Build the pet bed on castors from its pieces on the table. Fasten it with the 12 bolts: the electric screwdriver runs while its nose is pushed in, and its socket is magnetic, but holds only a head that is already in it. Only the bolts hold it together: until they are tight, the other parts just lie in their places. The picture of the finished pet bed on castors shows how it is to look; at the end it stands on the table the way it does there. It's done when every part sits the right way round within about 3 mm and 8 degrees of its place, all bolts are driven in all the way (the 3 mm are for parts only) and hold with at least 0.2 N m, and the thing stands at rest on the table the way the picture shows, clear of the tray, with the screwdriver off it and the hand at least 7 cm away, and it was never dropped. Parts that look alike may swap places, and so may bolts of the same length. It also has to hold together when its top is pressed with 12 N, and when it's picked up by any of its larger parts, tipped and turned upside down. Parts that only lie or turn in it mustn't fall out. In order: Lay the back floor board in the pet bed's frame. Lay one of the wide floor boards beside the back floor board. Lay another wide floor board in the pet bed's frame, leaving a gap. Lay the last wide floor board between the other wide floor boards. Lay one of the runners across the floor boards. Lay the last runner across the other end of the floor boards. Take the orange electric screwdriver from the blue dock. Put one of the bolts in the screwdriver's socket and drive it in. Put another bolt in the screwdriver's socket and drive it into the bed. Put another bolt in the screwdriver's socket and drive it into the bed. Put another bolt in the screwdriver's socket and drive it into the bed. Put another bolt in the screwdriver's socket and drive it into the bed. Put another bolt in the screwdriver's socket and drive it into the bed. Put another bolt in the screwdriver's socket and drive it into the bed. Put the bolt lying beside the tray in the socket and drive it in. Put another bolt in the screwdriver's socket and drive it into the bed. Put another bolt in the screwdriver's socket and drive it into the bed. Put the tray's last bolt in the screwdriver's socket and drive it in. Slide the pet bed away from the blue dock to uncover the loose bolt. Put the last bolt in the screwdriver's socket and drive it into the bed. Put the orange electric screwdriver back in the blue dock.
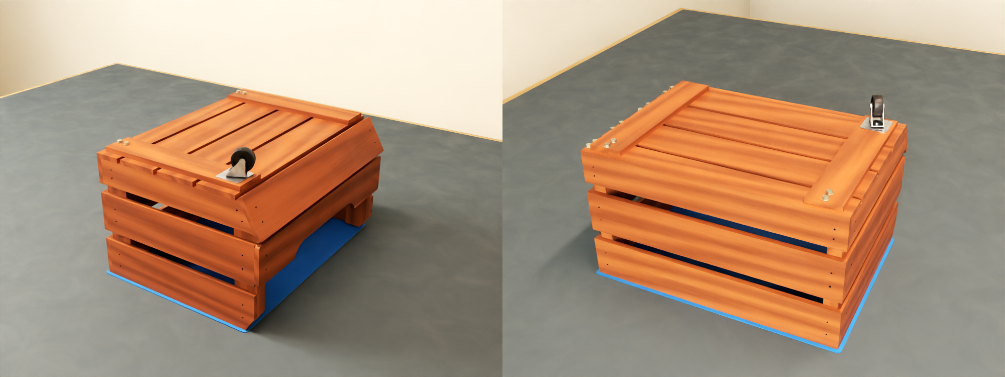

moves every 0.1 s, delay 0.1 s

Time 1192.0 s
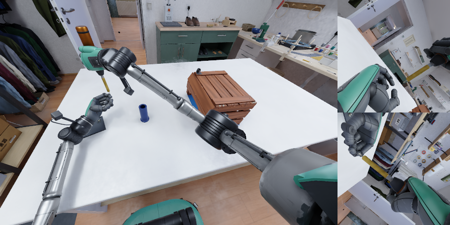C547 R436547362476512596405515474000t534564602i520539566m506538566r490534562l478532559e541570295 L441590347589489544545508411001t517465607i518441608m507456574r490460566l479461559e427603223 E486537

R540472495 L542489492508505525500
R543470495499498500500r499510493 L543488491508506528500
R543471495499498500500e534493504 L538489490507505529500
R544471496499498500500 L532491490506503530500
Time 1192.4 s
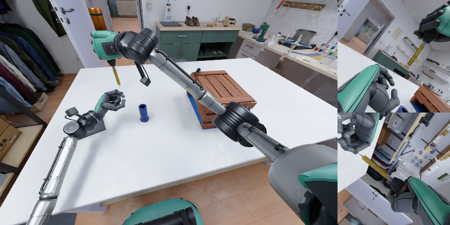C547 R452536360473512595405514471000t534564602i520539566m505538566r491534562l478532559e555566298 L458587344591520537530532410001t517465607i518441608m507456574r490460566l479461559e421601221 E486537

R544472495499498500500 L526493491505501531500
R545472496499497500500 L518496493502499531500
R546476496 L507501494498495530500e495497502
R548483496499498499500 L494505495494490528500
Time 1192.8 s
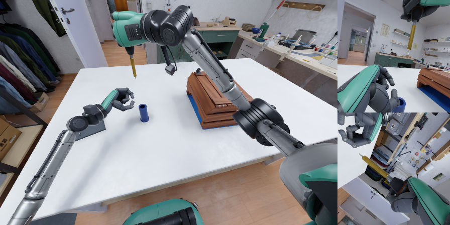C547 R471525358469512594407514467000t534564602i520539566m505538566r491534562l478532559e570562298 L465587341573555539514544411001t517465607i518441608m507456574r490460566l479461559e414598222 E486537

R549490495499497499500 L483510496489486524500
R551494495500497500500 L474514496485482519500
R552496495499498500500 L467517495483478514500
R552496495499498500500e541499476 L463519493482475510500
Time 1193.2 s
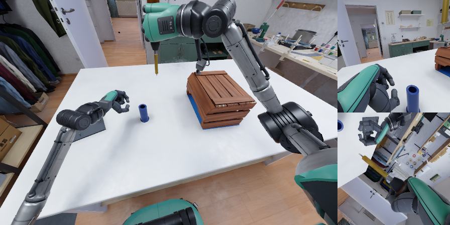C547 R491523356465512593408514464000t534564602i520539566m505538566r491534562l478532559e588561291 L454594339545580540525532409001t517465607i518441608m507456574r490460566l479461559e418600223 E486537

R553496495499497500500m500510492 L461520491481473506500
R553497495499497500500r499510492 L462520489482472503500
R553497495499498499500 L462520487483471501500
R552499495499498499500i500508491 L464519486485470501500
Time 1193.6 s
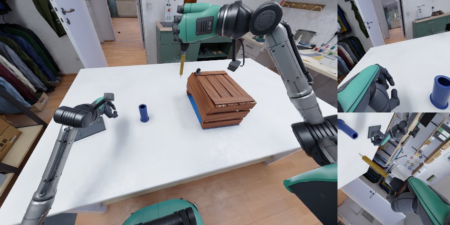C547 R513522353461512591409514460000t534564602i520539566m505537566r491534562l478532559e604560279 L437602334526591532559512420001t517465607i518441608m507456574r490460566l479461559e423601224 E486537

R551503494499497500500 L465518484487469501500
R550510495499497500500m500510493e518510467 L467516483489469500500
R548516496499498500500 L468515481490468500500e507501507
R546521496499498499500 L469513480491467501500e500498508
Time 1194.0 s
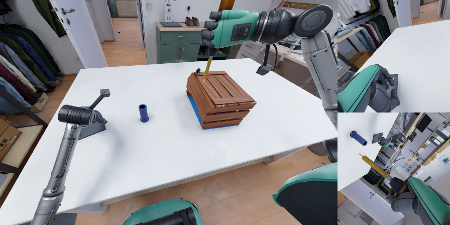C547 R533525351457511590411514456000t534564602i520539566m505537566r491534562l478532559e612564266 L423609327513595527588501453001t517465607i518441608m507456574r490460566l479461559e427602226 E486537

R546525496499498499500 L470511479493467503500e495497508
R546525496499498500500 L472506478496467505500
R546525496498498500500 L474505477497467506500
R545525496 L476503477498468506500e504498508
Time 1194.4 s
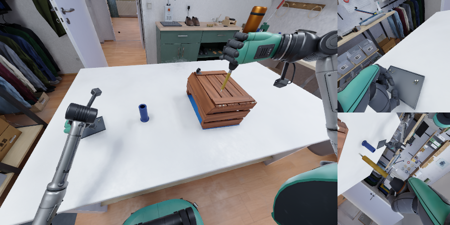C547 R552535349454511588413514453000t534564602i520539566m506537566r491534562l478532559e610575256 L410612318496597523600505499001t517465607i518441608m507456574r490460566l479461559e428602228 E486537

R541524496499499499500 L478504479498471506500
R532522497499499499500 L481507484498477505500e508500506
R522517498 L487509489498485503500
R512511499498499499500 L495509495499492501500e509502501
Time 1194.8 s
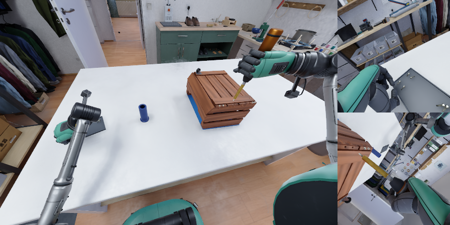C547 R565544347452511587414514451000t534564602i520539566m506537566r491534562l478532559e608580251 L402614311482597518594511532001t517465607i518441608m507456574r490460566l479461559e430602230 E486537

R505505499 L498506498
hold
hold
hold
hold
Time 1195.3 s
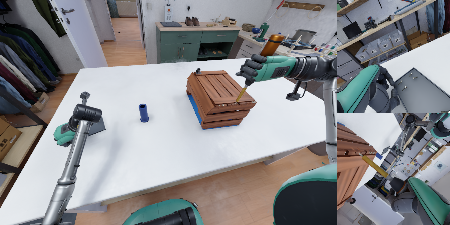C547 R566546347452512587414514450000t534564602i520539566m506537566r491534562l478532559e608580251 L402616310481597517593512534001t517465607i518441608m507456574r490460566l479461559e431602230 E486537

hold
Rl500509489
hold
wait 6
Rl501509488
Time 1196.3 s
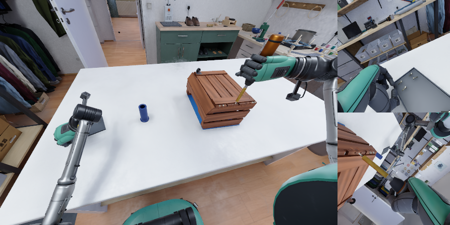C547 R566546347452512587414514450000t534564602i520539566m506537566r491534562l478532559e608580251 L402616310481597517593512534001t517465607i518441608m507456574r490460566l479461559e431602230 E486537

hold
Rl500509488
hold
Rr499510493
Rl500509489
Ri501507491l500508489
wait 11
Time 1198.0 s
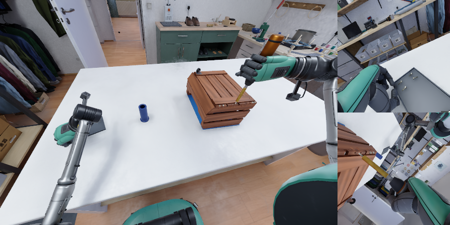C547 R566546347452512587414514450000t534564602i520539566m506537566r491534562l478532559e608580251 L402616310481597517593512534001t517465607i518441608m507456574r490460566l479461559e431602230 E486537

hold
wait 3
Rr498510492
hold
hold
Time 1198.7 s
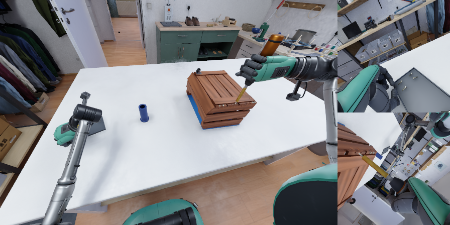C547 R566546347452512587414514450000t534564602i520539566m506537566r490534562l478532559e608580251 L402616310481597517593512534001t517465607i518441608m507456574r490460566l479461559e431602230 E486537

Ri500508491
hold
hold
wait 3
Rm499510493r499510492
